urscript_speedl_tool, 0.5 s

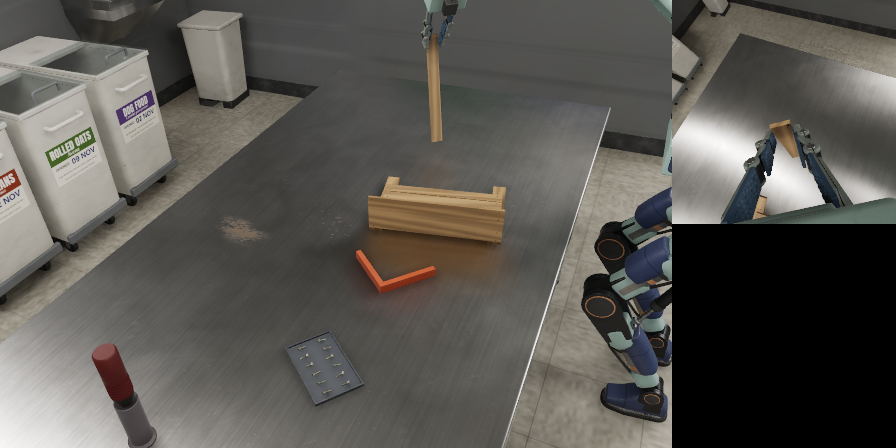R 231 545 1552, -9 89 44, 98 0 20, 30. Base. Camera 859, -4 59 80, 100 6 0

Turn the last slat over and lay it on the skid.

speedl(in_tool([-0.042, -0.098, -0.058, 0.26, 0.59, -0.34]), a=5)
rq_move(225)
set_base([0.000, 0.000, 0.000])
